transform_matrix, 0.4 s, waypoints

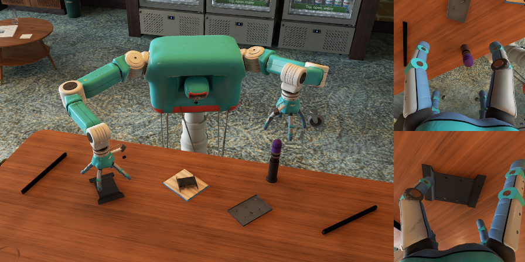R 502 -387 86, -4 -1 -100, 97 -24 -3, 114, tips 0 -64 123, 96 0 108, 0 64 123, -93 0 112. L 513 297 302, 0 0 -100, 0 -100 0, 126, tips 0 73 123, 73 0 123, 0 -73 123, -73 0 123. Base. Camera 1707 -136 1156, -81 7 -58, 8 100 1
right matrix: 0.241 0.970 -0.038 0.502 0.970 -0.242 -0.011 -0.387 -0.020 -0.034 -0.999 0.086; gripper: 0.114; thumb: 0.000 -0.064 0.123; index: 0.096 0.000 0.108; middle: 0.000 0.064 0.123; ring: -0.093 0.000 0.112
left matrix: 1.000 -0.001 -0.004 0.513 -0.001 -1.000 -0.003 0.297 -0.004 0.003 -1.000 0.302; gripper: 0.126; thumb: 0.000 0.073 0.123; index: 0.073 0.000 0.123; middle: 0.000 -0.073 0.123; ring: -0.073 0.000 0.123
base: 0.000 0.000 0.000

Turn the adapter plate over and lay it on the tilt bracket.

right matrix: 0.621 0.783 -0.027 0.493 0.783 -0.622 -0.007 -0.390 -0.022 -0.017 -1.000 0.085; index: 0.096 0.000 0.109; middle: 0.000 0.063 0.123; ring: -0.095 0.000 0.110
